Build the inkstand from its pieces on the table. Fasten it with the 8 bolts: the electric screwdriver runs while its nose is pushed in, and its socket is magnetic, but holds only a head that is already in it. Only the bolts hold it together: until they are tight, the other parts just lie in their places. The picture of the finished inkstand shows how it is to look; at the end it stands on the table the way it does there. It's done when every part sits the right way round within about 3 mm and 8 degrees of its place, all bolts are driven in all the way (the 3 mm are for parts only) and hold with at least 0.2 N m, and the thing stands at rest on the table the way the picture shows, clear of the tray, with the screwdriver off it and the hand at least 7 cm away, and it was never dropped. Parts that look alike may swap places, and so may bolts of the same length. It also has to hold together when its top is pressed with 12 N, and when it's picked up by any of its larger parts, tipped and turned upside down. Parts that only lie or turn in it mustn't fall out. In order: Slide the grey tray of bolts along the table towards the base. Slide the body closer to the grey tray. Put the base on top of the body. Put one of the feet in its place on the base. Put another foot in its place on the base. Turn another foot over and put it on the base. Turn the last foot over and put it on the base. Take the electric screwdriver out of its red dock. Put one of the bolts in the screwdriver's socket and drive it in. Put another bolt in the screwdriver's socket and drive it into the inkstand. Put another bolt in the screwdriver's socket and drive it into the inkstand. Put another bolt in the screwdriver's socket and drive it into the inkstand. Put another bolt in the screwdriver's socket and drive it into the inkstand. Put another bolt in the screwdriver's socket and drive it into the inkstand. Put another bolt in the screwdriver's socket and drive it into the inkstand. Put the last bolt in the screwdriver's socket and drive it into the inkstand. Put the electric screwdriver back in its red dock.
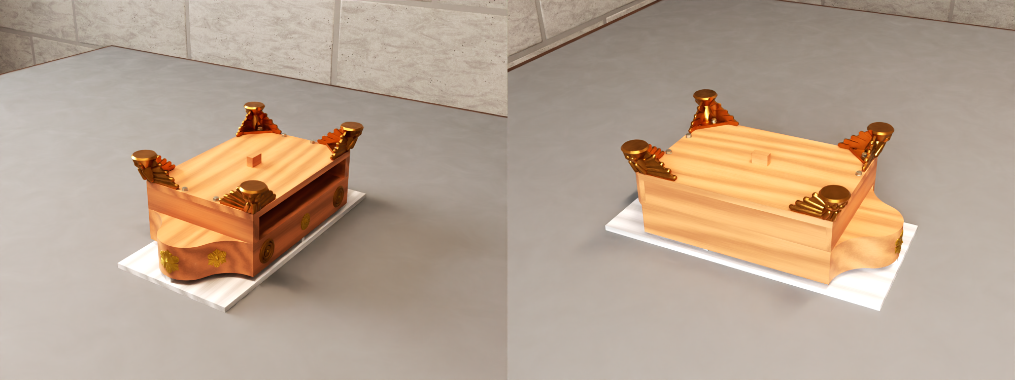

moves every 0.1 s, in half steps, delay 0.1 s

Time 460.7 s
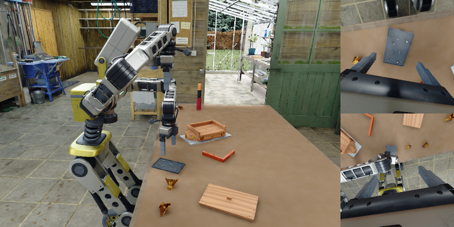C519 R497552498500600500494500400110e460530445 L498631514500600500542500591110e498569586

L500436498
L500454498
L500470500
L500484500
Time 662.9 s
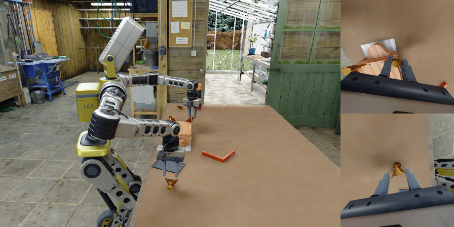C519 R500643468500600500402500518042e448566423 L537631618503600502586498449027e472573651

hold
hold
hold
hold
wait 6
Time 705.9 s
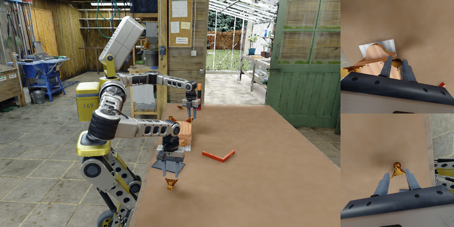C519 R500643468500600500402500518042e448566423 L537632618508600504587495450027e471572652

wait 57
L500502500500500500515
hold
hold
hold
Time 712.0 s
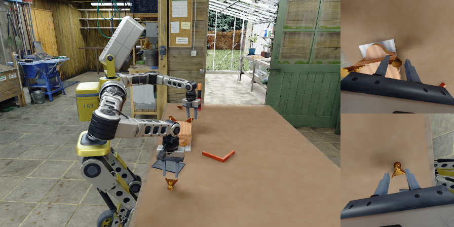C519 R500643468500600500402500518042e448566423 L537633618508600504587495450042e471572652

hold
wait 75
R500510500
R500526500
R500542500
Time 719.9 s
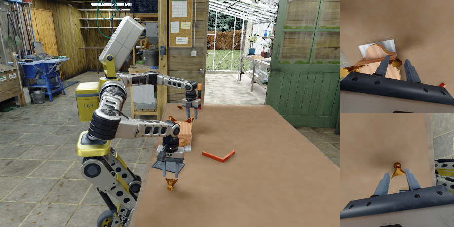C519 R500644468500600500402500518042e448566423 L537633618508600504587495450042e471572652

R500550500
R500548502
R500542500
R500534500
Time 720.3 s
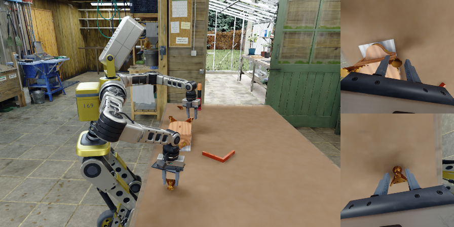C519 R501654468500600500402500518042e453568424 L537633618508600504587495450042e471572652

R498528500
R498518500
hold
hold
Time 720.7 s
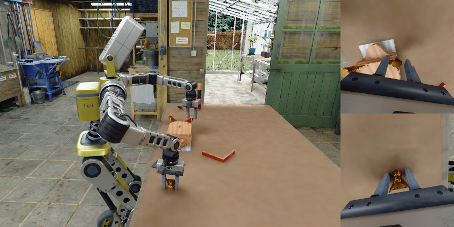C519 R500659468500600500402500518042e455569424 L537632618508600504587495450042e471572652

hold
R500504500500500502460
R500504500500500502460
R500504500500500500460
hold
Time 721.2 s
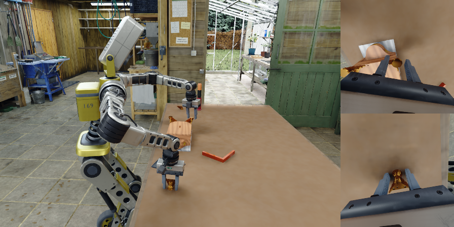C519 R500659468500600500402500518042e455569424 L537633618508600504587495450042e471572652

hold
R500504500500500502462
hold
hold
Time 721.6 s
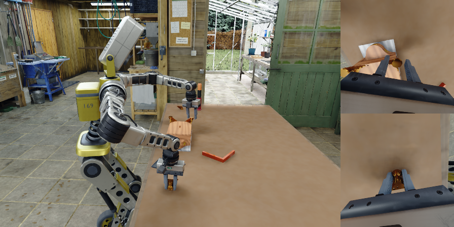C519 R500659468500600500402500518027e455569424 L537633618508600504587495450042e471572652

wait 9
R500498498 L500498500
R500482498 L500486500
R500462502 L498472498
R501444512506502500500 L496456494496502500500
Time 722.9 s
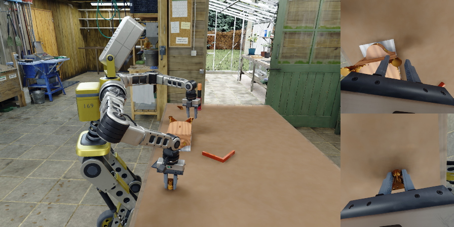C519 R500657468499600500402499518026e454569424 L537631618508600504587495450042e470571653

R500438526514504503500 L491450485490504499500
R502438554531506508500 L481452465476506496500
R504440582545510513500 L474456446460510495500
R507440598553512514500 L467456432447514494500
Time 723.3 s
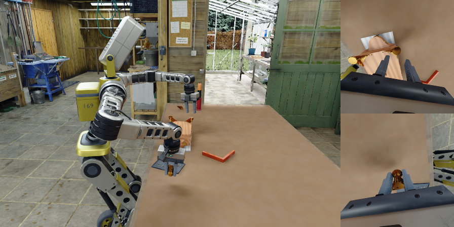C519 R501644476496599516403492521026e450567424 L534620612510599491585487448042e468569655

R510438604557512514500 L464454424441516494500
R510436606557512514500 L460452421439516493500
R510434604557514514500 L458450421439516493500
R508432604559514514500 L458448423439516493500e469534520
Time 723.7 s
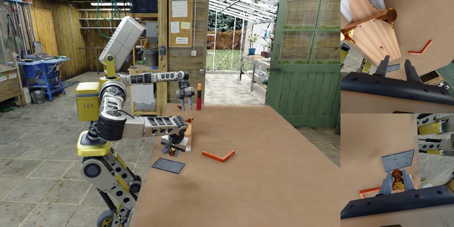C519 R503628501489580560407470522026e454568424 L524609594511582444576457452042e459576663

R510432602559512512500 L458448425439516493500
R511432599559512514500 L458448427439516493500
R511430599559514514500 L461448429441516492500
R511430597557514514500 L463448433443516494500
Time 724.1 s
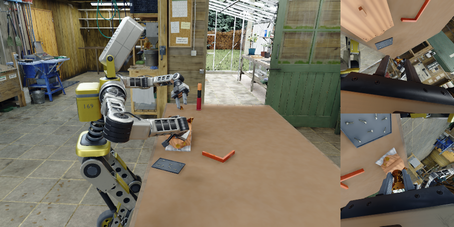C519 R505613523490546588413453514026e460571426 L516597578507550414568434467042e454586665

R511430593557512514500 L465452438449514494500
R511430591559512514500 L472462448460510495500e497542486
R511434587555512514500e556530528 L478474453470508496500
R512442575547512513500 L487488457482506497500
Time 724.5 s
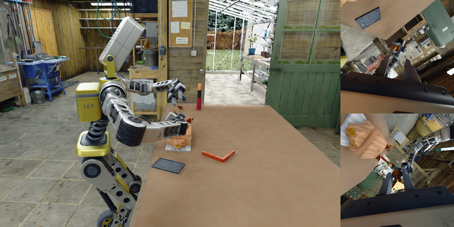C519 R507600541494509599418442501026e468575429 L510589567501523403563425483042e453594663

R510454559539510509500 L495500460492502499500
R505468542529508506500 L500504470
R502480526518504505500 L500504480
R499490512 L499502492
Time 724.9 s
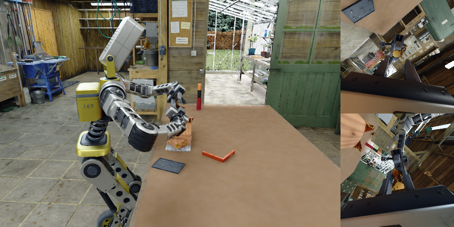C519 R509591552501484599422438491026e477582435 L509589560499517402562423486042e456597659

hold
hold
R500500500
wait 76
L500500496
L499504486
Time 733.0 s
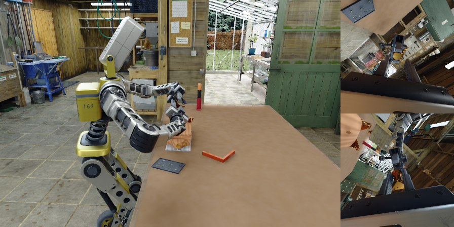C519 R509590553501482598422438489026e478584436 L509589559499518402562423486042e456598659

L500506478
L500506474
L500506476e511498491
L500504478
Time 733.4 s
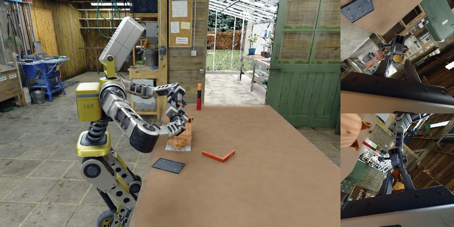C519 R509590553501482598422438489026e478584436 L509590555499518402562423486042e458598657

L501502482
hold
hold
L498500500500500500460
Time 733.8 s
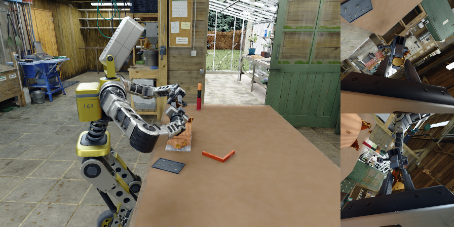C519 R509590553501482598422438489026e478584436 L509591552499518402562423486042e460598655

L498500500500500500460
L500500500500500500460
hold
hold
hold
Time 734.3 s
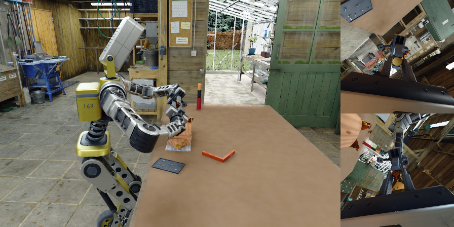C519 R509590553501482598422438489026e478584436 L509590552499517402562423486027e460598655

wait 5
R500500500500500500515
hold
hold
hold
hold
R500502494
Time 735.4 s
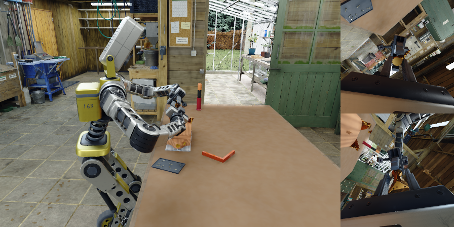C519 R509590553501482598422438489041e478584436 L509591552499518402562423486027e460598655

R501504484
R500506472
R499506464
R499508456
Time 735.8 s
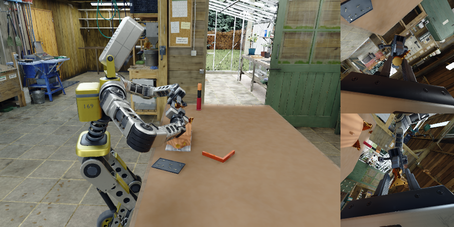C519 R509591549501482598422438490041e476582434 L509591552499518402562423486027e460598655

R499508460
R498504478
R500500494
R500500500
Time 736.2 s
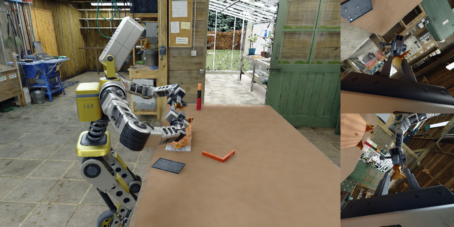C519 R509592542501482598422438490041e471579431 L509591552499518402562423486027e460598655

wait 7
L500500504
R502506496492500499500 L499500516502496504500
R502512494482496495500 L500504528507490510500
R501518488469492492500 L496518524519476519500
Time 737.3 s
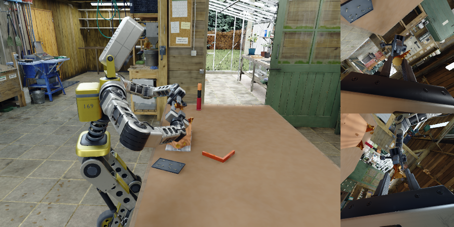C519 R509593542501484599422438491041e470579431 L509591553500518402563424486027e459598656

R505526484459492491500 L493534517532464530500
R504530478453492489500 L491538513537458535500e493406537
R504532476449490488500 L491538513537456535500
R506534473447488488500 L489540515537456537500
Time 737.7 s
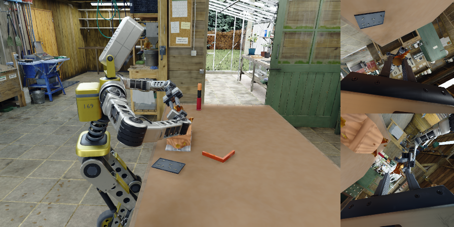C519 R509598539495512599418443503041e469574429 L508597557517540410580440489027e456584664

R508534473445488488500 L487540517537456537500
R508534471445490486500 L485540519537454539500
R510536467441490486500 L483542519539452541500
R509536465439488487500 L482544521543450541500
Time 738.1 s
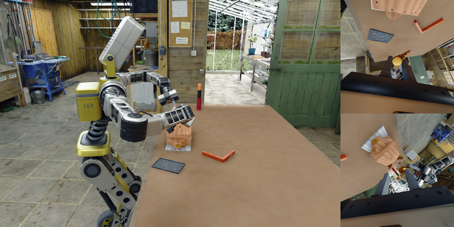C519 R511605533490550586412455516041e471571430 L505605561529568433594466505027e459568663

R513534463439488487500 L480544522543448541500
R513532461439488487500e544480527 L478542522543448541500
R513530459439488485500 L476540522541450541500
R511528461441488486500 L477536520539454539500
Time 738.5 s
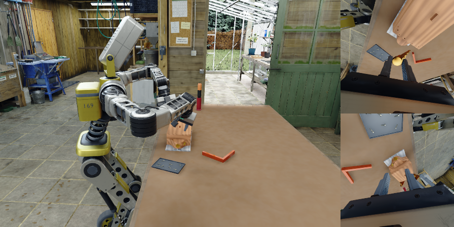C519 R514613524491587549406476525041e481567436 L500616566520594474592491538027e473556648

R509526465445488488500e545482537 L477532518533460534500
R510520469453490489500 L483530511526470524500
R508514475463492491500 L488538507515482515500
R505512482471494494500 L494542502507490508500
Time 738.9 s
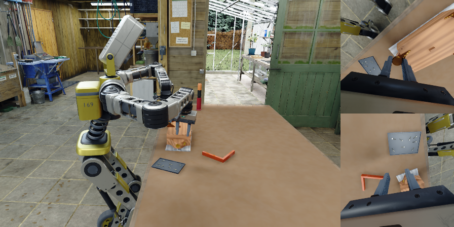C519 R516617517496599516403493523041e488565442 L496623569503600498581498559027e478556640

R503508488480496496500 L498536500502496502500
R502504494490498497500 L498524500e502506496
R500502498e502496504
hold
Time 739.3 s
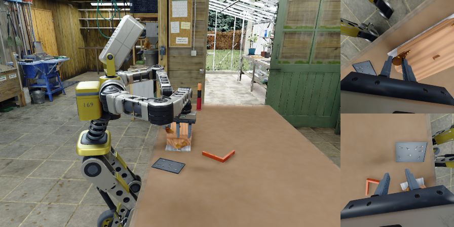C519 R516619514500600500402500521041e492564446 L495630570500600501578499563027e480559637

R500500500500500500500
hold
R500500500
L500500500
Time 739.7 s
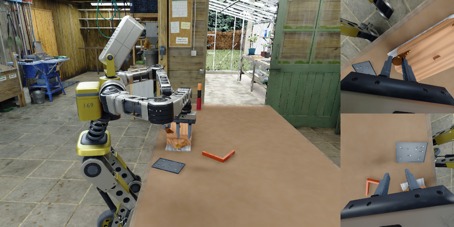C519 R516619514500600500402500521041e492563446 L495630570500600501578499562027e480559637

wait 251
L498500500
hold
L498502502
L500504502
L500504500
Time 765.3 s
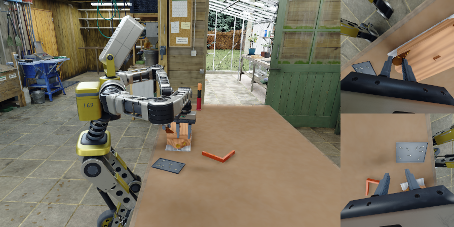C519 R517619514500600500402500521041e492563446 L495631570500600501578499562027e480559638

L500504500
hold
L500502500
L500504500
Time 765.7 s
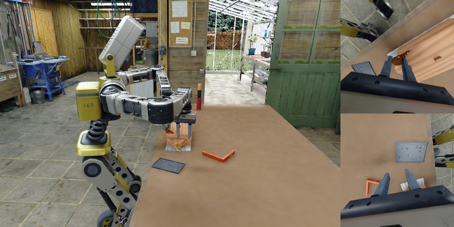C519 R517619514500600500402500521041e492563446 L495632570500600501578499562027e480560638

hold
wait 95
L500502500500500500515
hold
hold
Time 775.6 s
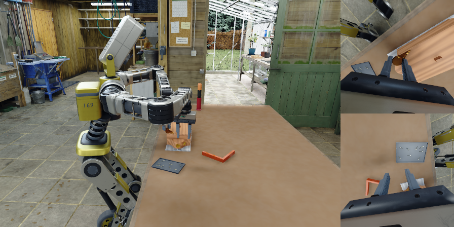C519 R516619514500600500402500521041e492563446 L495632570500600501578499562035e480560638

hold
L500500500
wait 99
L500488500
L500472500
L500458500
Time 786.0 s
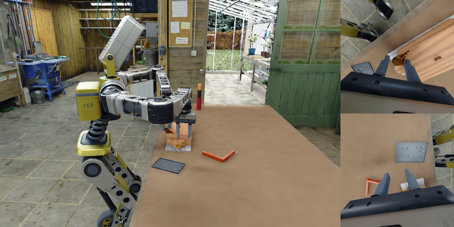C519 R517619514500600500402500521041e492563446 L495630570500600501578499562042e479559638

L500448500
L500454500
L500468500
L500482500
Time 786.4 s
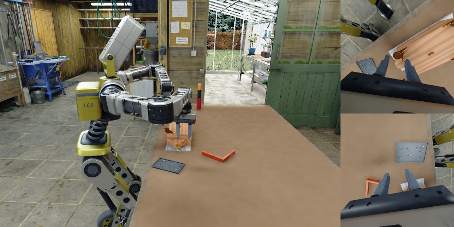C519 R516619514500600500402500521041e492563446 L495621570500600501578499562042e478554638

hold
hold
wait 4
R500496500 L500496500
R500482500e500482500 L500482500e500478498
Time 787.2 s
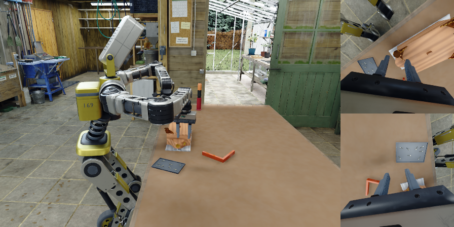C519 R517619514500600500402500521041e492563446 L495619570500600501578499562042e478554639

R500464500e500464500 L500466500e500460498
R500456500e500452500 L500456500e500452498
R500458500e500456500 L500458500e500456500
R500466500e502466502 L500466500
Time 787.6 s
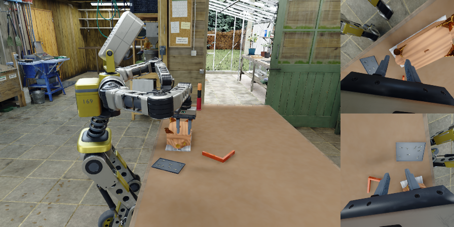C519 R516612514500600500402500521041e492557446 L495613570500600501578499562042e478547638

R500484500 L500484500
hold
L500500500
hold
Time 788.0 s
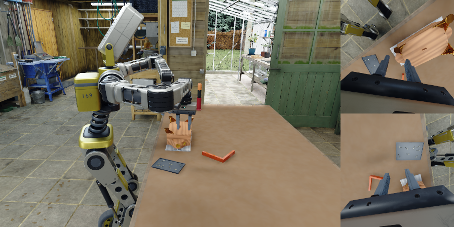C519 R516608514500600500402500521041e492552446 L495609570500600501578499562042e478542638

hold
hold
hold
B500500502
R500500506 L500500504500498500500 B500500508
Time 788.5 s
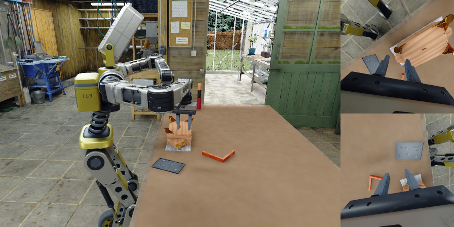C519 R517608514500600500402500521041e492552446 L495608570500600501578499562042e478542638

R503500514500496500500 L497500510500496500500 B499500516
R508500521500494500500 L495500516500494500500 B499500524
R506498526500494500500 L493500519500494500500 B499500532
R506500526500494500500 L493500519500494500500 B499500540
